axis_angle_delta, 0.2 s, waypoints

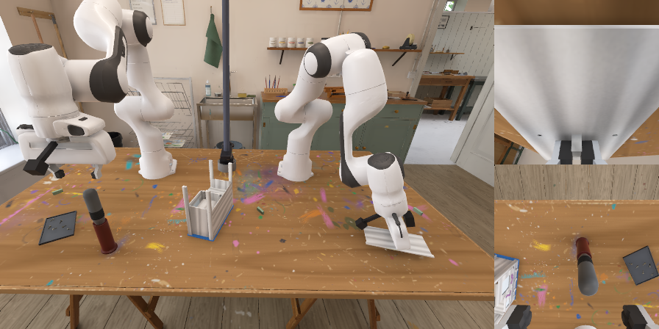R 607 -316 303, 0 0 -100, 0 -100 0, 80. L 546 594 53, 11 38 -92, -96 27 0, 7. Camera 1107 108 591, -89 0 -45, -1 100 1

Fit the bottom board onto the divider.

right position: 0.0 0.0 0.0
left position: -0.3 -2.6 3.8; rotation: -0.34 0.18 -0.92 2.2; gripper: 0.0
